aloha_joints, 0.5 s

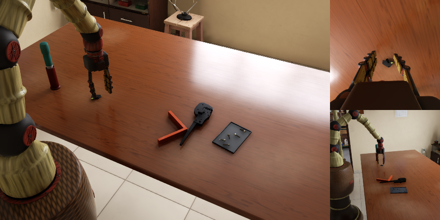R joints -44 13 37 92 -1 38 130, 420 370 69, 0 -1 -100, -100 -8 0, 56. Torso joints 148. Base. Camera 56 -720 901, 41 64 -65, 84 -54 0
[-0.763, 0.224, 0.643, 1.613, -0.010, 0.659, 2.263, 0.43, 0.148, 0.000, 0.000, 0.000]

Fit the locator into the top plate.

[-0.801, 0.221, 0.644, 1.616, 0.009, 0.655, 2.480, 0.43, 0.148, 0.000, 0.000, 0.000]
